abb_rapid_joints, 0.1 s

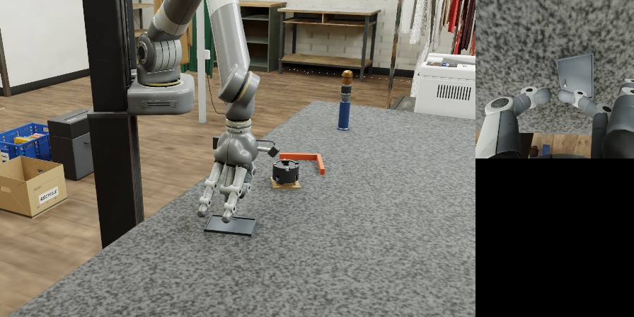R joints 55 40 -15 103 3 46 29, 275 -508 810, 0 -1 -100, -49 -87 1, 10, tips 0 -18 158, 30 123 158, 0 16 160, -30 125 157. Torso joints 706. Base. Camera 195 -1605 1339, 7 93 -36, 100 -7 0
MoveAbsJ [54.9,39.7,-15.2,102.5,2.8,45.7,29.3], vmax, fine, tool0;
g_MoveTo 10.4;
Set_thumb [0.0,-17.9,158.1];
Set_index [30.3,123.4,158.2];
Set_middle [0.0,15.9,160.0];
Set_ring [-30.3,125.0,156.5];
Set_torso [706.4];
Set_base [0.0,0.0,0.0];

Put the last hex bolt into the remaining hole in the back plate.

MoveAbsJ [55.2,41.9,-17.5,100.9,5.1,45.6,34.4], vmax, fine, tool0;
g_MoveTo 10.3;
Set_thumb [0.0,-17.8,158.1];
Set_index [30.3,124.9,157.0];
Set_middle [0.0,15.5,160.3];
Set_ring [-30.3,125.4,156.2];
